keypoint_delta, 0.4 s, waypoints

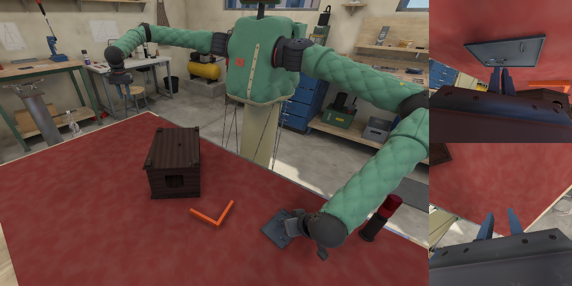R -488 391 1026, 1 100 0, -100 1 -8, 30. L 265 625 420, -14 77 62, -97 0 -23, 6. Base. Camera 1434, 1 56 83, 100 -1 0

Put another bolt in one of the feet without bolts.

R499501501500499500500499500 L377404602532549408520548407 B500500500
